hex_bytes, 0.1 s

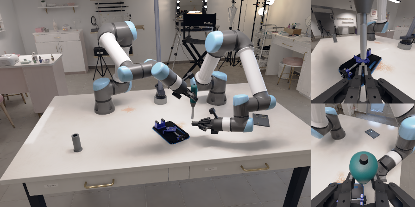R 182 527 1154, 63 68 39, 53 0 -85, 35. L 211 691 1149, -90 18 39, 40 0 92, 3. Camera 785, -1 44 90, 100 3 0

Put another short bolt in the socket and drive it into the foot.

7D8806824800800800B4F800800800800800800F62
